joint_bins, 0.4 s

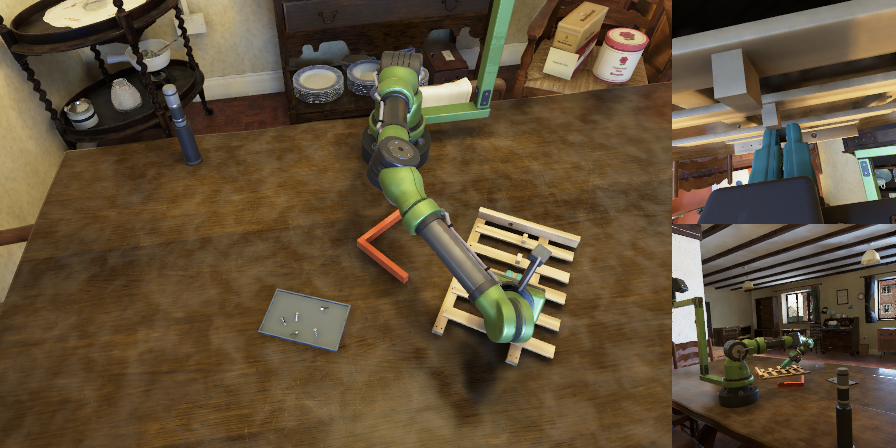R joints 21 86 71 48 -79 134 11, 444 118 798, -66 45 -60, -57 -82 0, 7. Camera 884 -242 1508, -66 6 -74, 14 99 -4

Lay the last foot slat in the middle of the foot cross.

127 131 126 125 128 127 126 0
